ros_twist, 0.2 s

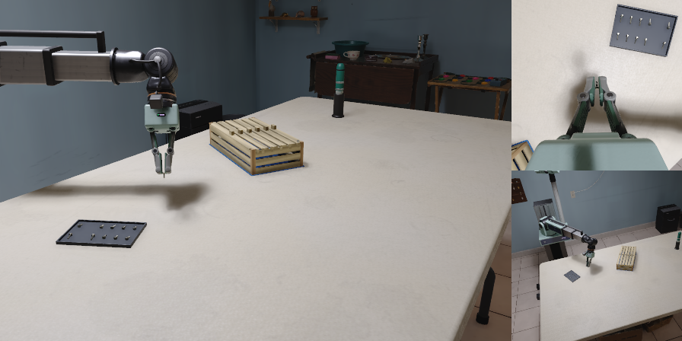R 676 306 94, 31 -37 -87, -76 -65 1, 6. Base. Camera 1403 -390 449, -53 77 -35, 82 57 -1

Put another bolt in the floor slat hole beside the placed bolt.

twist: {linear: {x: 0.072, y: 0.221, z: 0.029}, angular: {x: 0.40, y: 0.41, z: 0.20}}
gripper: {position: 0.000}
cmd_vel: {linear: {x: 0.000, y: 0.000}, angular: {z: 0.00}}
